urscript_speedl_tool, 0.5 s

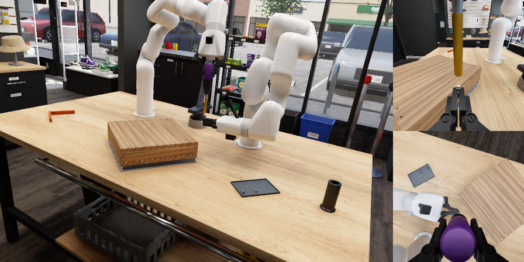R 63 158 1155, -8 90 -42, -98 2 21, 36. L 85 372 1139, -89 8 44, 44 0 90, 2. Camera 522, 3 34 94, 100 -9 0

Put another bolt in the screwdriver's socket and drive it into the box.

speedl(in_tool([-0.015, -0.002, 0.031, 0.00, 0.00, 0.00]), a=5) # right
rq_move(252) # right
speedl(in_tool([0.000, 0.000, 0.000, 0.00, 0.00, 0.00]), a=5) # left
rq_move(255) # left
